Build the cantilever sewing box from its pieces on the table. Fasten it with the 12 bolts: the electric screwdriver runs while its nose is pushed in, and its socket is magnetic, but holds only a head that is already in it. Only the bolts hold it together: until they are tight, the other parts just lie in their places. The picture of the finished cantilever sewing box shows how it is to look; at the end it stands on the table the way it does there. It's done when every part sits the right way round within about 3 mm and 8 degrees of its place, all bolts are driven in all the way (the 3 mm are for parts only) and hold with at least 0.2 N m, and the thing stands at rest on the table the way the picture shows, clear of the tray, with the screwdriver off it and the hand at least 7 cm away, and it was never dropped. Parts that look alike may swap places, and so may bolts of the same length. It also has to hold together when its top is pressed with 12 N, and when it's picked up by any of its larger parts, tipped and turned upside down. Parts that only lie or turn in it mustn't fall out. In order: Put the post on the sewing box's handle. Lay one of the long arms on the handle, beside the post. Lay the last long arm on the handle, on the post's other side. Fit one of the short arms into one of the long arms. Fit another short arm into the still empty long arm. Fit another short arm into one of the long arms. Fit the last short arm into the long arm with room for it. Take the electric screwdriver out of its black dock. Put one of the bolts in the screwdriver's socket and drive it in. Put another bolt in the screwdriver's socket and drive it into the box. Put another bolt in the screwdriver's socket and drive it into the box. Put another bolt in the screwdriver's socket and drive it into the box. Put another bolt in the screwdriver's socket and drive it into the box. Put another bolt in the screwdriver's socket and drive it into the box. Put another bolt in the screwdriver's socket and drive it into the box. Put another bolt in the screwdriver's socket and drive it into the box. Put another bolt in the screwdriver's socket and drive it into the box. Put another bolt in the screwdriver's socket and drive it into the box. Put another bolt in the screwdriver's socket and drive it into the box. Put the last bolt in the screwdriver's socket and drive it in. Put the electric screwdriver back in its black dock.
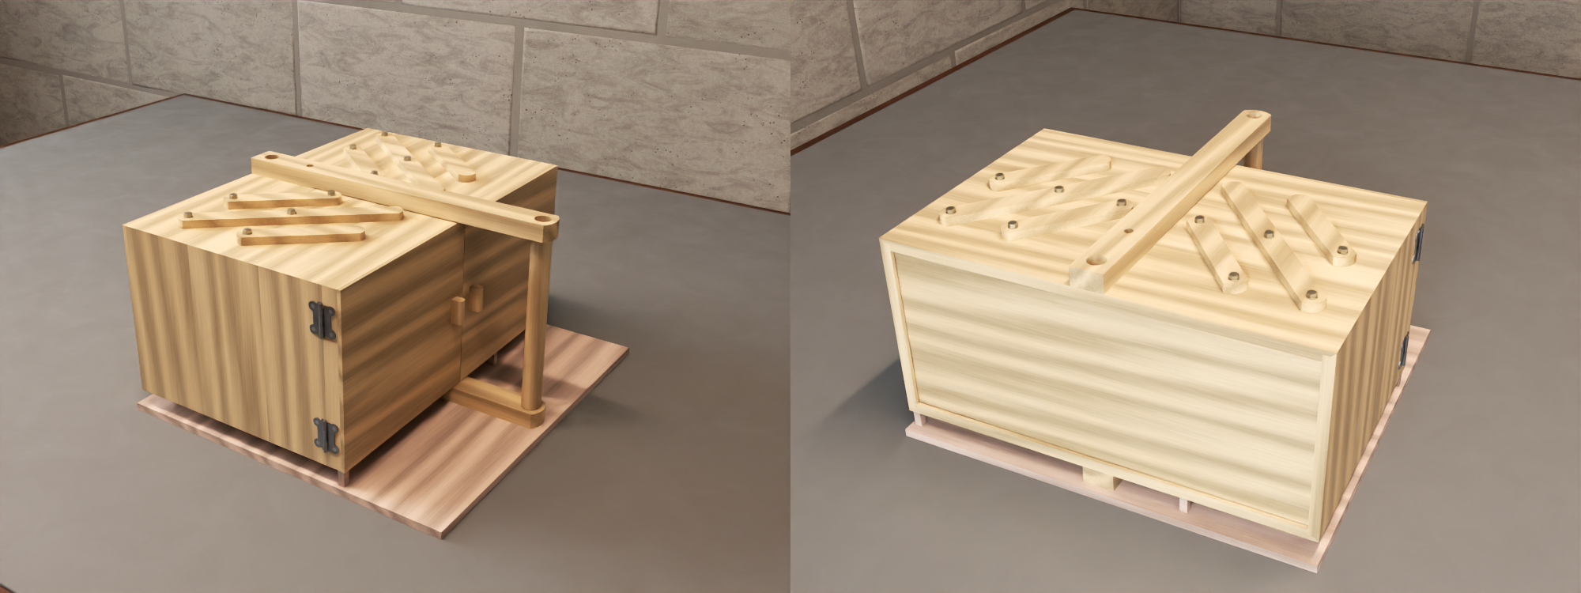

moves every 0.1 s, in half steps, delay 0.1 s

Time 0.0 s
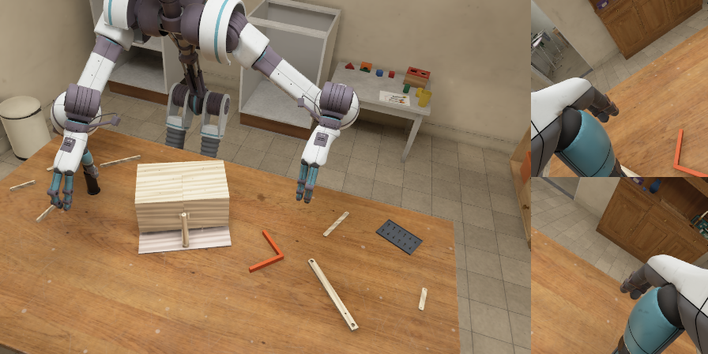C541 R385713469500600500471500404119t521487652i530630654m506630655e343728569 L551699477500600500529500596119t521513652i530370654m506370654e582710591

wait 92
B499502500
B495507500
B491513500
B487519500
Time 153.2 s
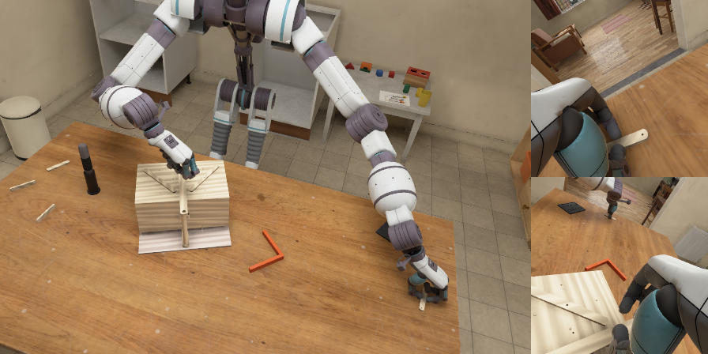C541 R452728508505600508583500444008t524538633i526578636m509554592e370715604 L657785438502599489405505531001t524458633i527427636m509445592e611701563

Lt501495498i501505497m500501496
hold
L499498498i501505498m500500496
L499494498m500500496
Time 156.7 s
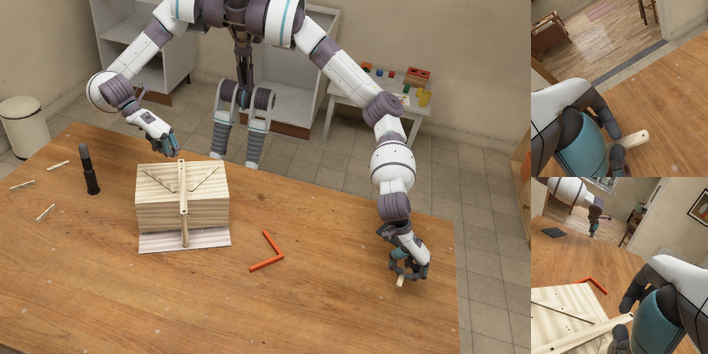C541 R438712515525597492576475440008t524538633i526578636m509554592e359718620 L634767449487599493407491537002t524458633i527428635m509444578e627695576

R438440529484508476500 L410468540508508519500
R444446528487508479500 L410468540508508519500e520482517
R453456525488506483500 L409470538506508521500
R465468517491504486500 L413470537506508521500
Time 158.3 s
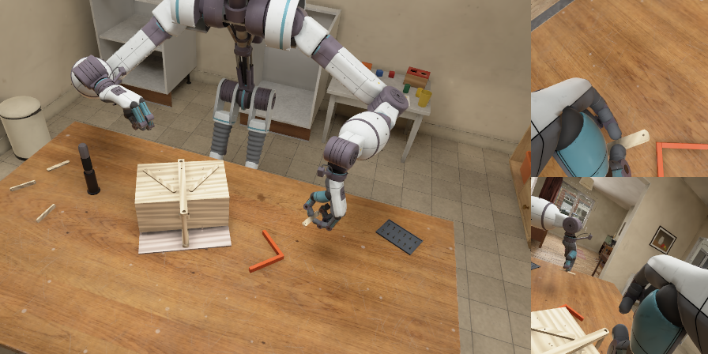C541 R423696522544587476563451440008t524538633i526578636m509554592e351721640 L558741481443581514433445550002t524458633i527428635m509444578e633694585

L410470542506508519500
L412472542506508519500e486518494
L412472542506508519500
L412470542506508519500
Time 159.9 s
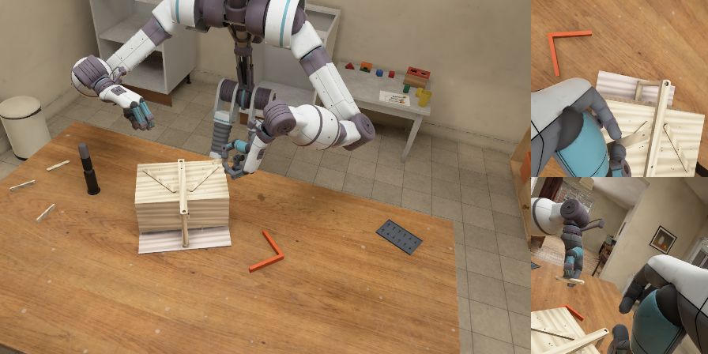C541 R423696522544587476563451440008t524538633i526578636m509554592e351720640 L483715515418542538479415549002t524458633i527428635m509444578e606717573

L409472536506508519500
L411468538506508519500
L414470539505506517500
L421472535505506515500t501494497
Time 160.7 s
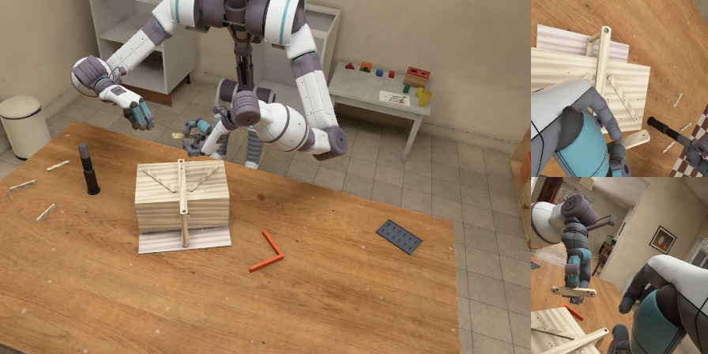C541 R423696522544587476563451440008t524538633i526578636m509554592e351720640 L451704529415523547501410544002t524458633i527428635m509444578e582728566

hold
L500500500
hold
Lt501494498
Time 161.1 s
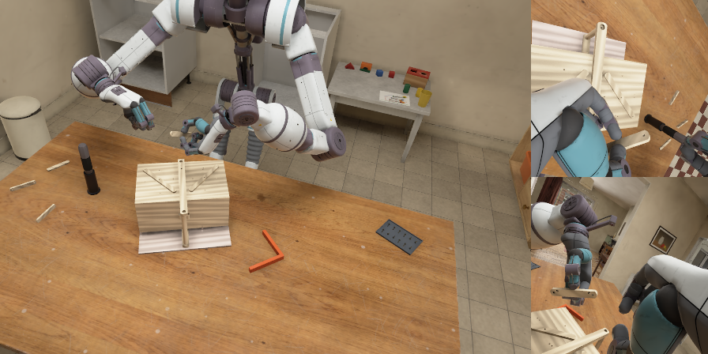C541 R423696522544587476563451440008t524538633i526578636m509554592e351721640 L450703529415521548502410543002t524458633i527428636m509444578e580729566

Lt501495498
Li500505498
hold
hold
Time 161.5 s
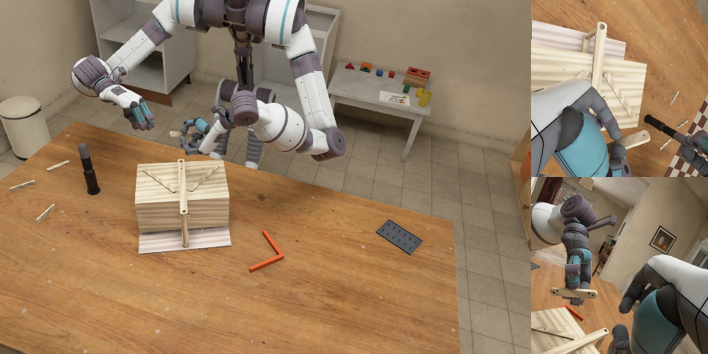C541 R423696522544587476563451440008t524538633i526578636m509554592e351721640 L450703530415521548502410543002t524458633i527428636m509444578e580729566

hold
Lt501496498i501504497
Lm500500501
Li501504498
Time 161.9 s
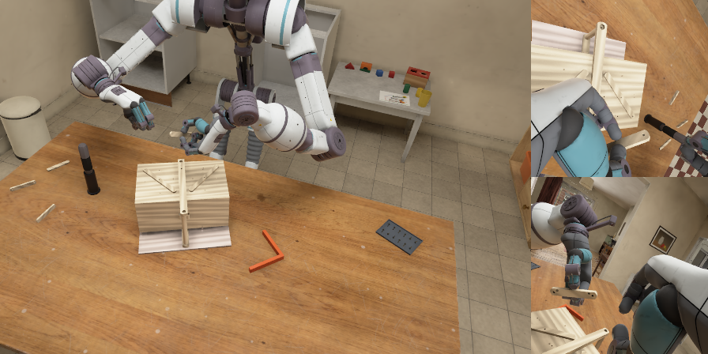C541 R423696522544587476563451440008t524538633i526578636m509554592e351721640 L450703529415521548502410543002t524458633i527428636m509444578e580729566

Lt501495498
Lt501494498i501505498
R500498500 L500502500498502499500
R497492503 L498504499493504498500
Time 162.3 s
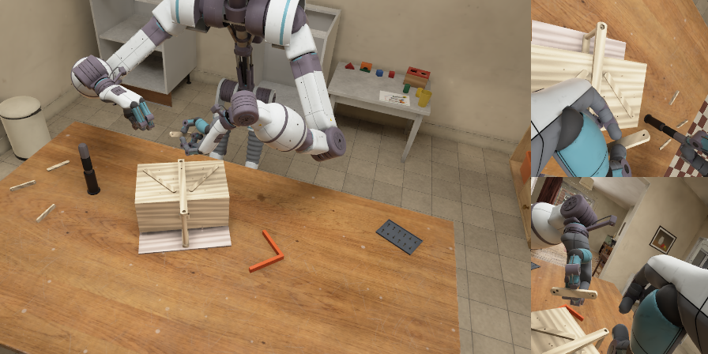C541 R423696522544587476563451440008t524538633i526578636m509554592e351721640 L450703530415521548502410544002t525458633i527428636m509444579e580729566

R492486507 L494510495486510496500
R485484511501502502500 L490514495479516492500
R471488515503506503500 L485520492471522488500t500495498m500500499
R453494525506512505500 L483526493466526483500
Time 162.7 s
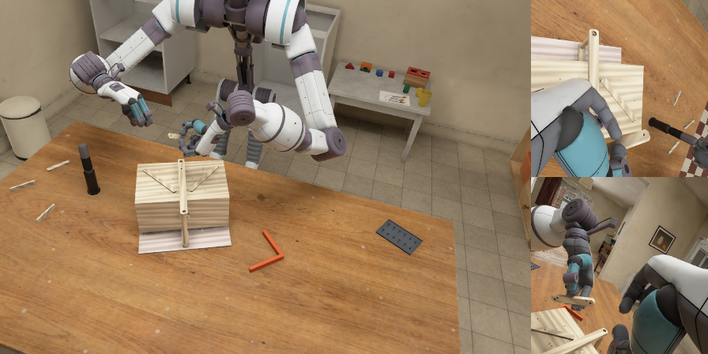C541 R421693524543587476563452439008t524538633i526578636m509554592e350719641 L449706529420531552503416554001t525458633i527428636m509444579e580727564

R435502534511518507500e468480554 L481530491461530483500
R423514542514522510500 L479530494457532482500m500500501
R416524547514526510500 L480532496457532482500t501496498
R412528548514526512500 L480532498457530482500i500504498m500501501
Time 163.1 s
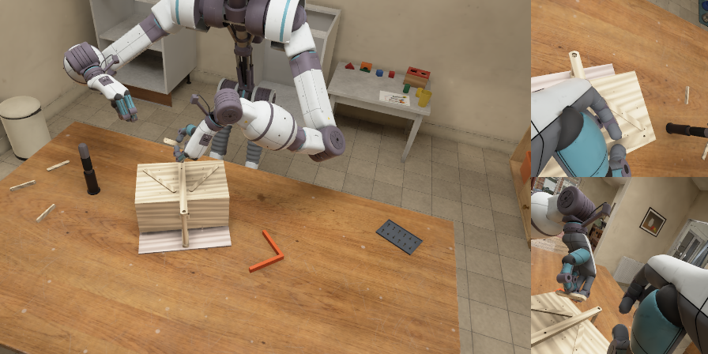C541 R407695531535591477556460427008t524538633i526578636m509554592e343715651 L446713527438555556508433574001t524458633i527428636m509444579e576722557

R412530548514528512500 L479532498457532482500m500501501
R414530545516528512500 L479530498457532482500
R413534545516528512500 L480532498459532481500
R414532547517526514500 L480534498457532484500
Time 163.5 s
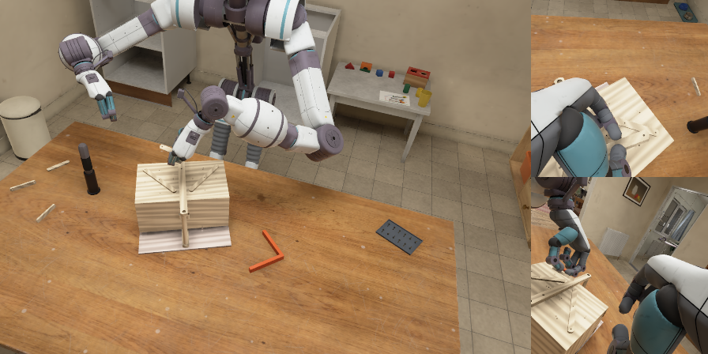C541 R388702541523595481543473414008t524538633i526578636m509554592e336706669 L442721526458577548519456588001t524458633i527428636m509445580e573717551

R414532547517526514500 L479534498457532484500
R415532545515528514500e485456565 L479536500457532484500
R415534543515528514500 L479534500459530483500
R412534542516528512500 L482536501459528483500
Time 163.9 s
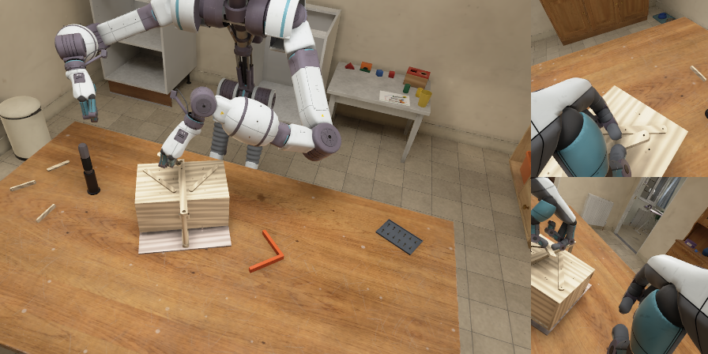C541 R370709551511599488527486405008t524538633i526578636m509554592e331696684 L439729525478593529537480591001t524458633i527428636m509445580e569714547

R416532538516526512500 L484534501464526486500
R426528537514522510500 L488536502471522488500
R442522530511518509500 L492536500481516491500
R459516523509514508500 L496534501488508495500
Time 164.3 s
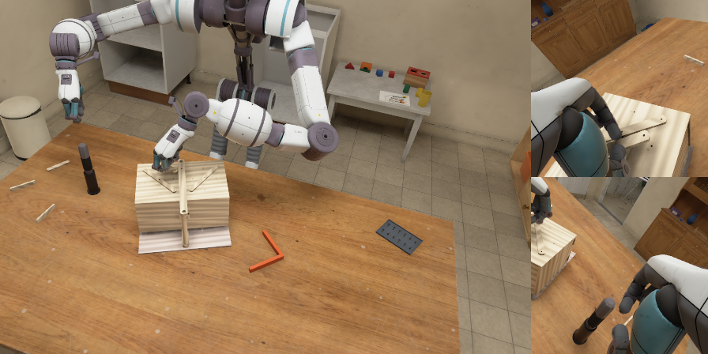C541 R353715559503600497511497401008t524538633i526578636m509554592e329689695 L436736525491599509551497586001t524458633i527428636m509445580e567712545

R475510514 L498526501
R489504505501504504500 L500518500498502501500
L499510498
hold
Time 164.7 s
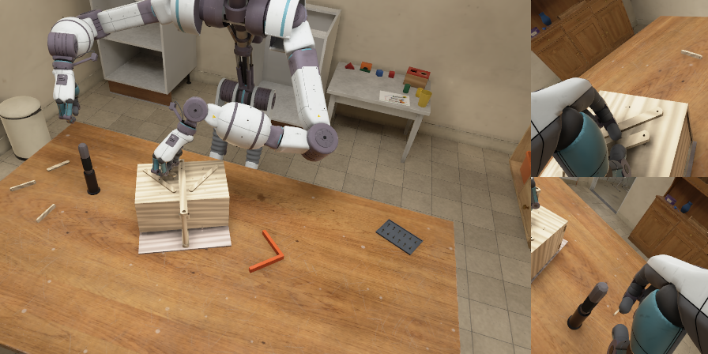C541 R348717562500600500505499400008t524538633i526578636m509554592e329687698 L436741524493600505554499584001t524458633i527428636m509445580e567714546

L500502500
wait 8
L500502500
L498506501
L498508501
